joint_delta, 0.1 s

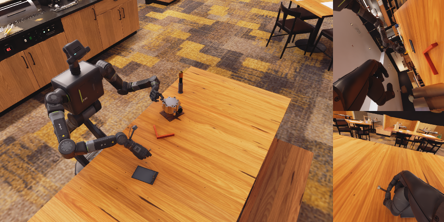R joints 67 32 -78 89 38 -50 84, 596 -57 84, 9 45 -89, 99 -14 3, 0, tips 18 37 106, 19 53 108, 7 45 63, -10 43 56, -22 42 51. L joints -1 27 29 107 110 -71 -138, 449 323 196, 95 -27 -16, 23 95 -23, 9, tips 17 -30 107, 18 -63 108, 6 -44 74, -10 -40 66, -21 -39 60. Torso joints 277. Base. Camera 1263 -829 1383, -41 62 -67, 84 54 -2

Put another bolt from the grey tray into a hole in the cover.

R493483522546528459541500t501504498i501496498m500500500r500500500l500500500 L484467491524528511559500t500500500i500500500m500500500r500499500l500500500 B500500500
